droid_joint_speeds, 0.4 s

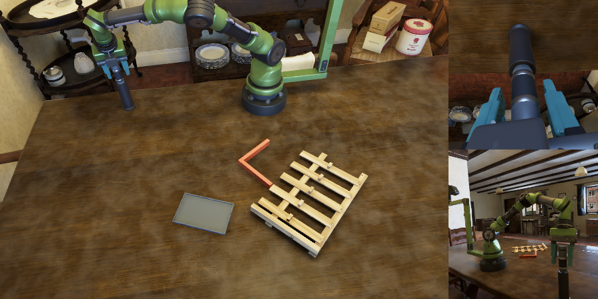R joints 56 48 -58 78 2 78 -142, -68 -506 911, -31 -4 -95, 17 -98 -1, 50. Camera 884 -242 1508, -66 6 -74, 14 99 -4

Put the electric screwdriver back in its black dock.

[-0.01, -0.01, 0.00, 0.00, -0.01, 0.02, 0.00, 0.37]
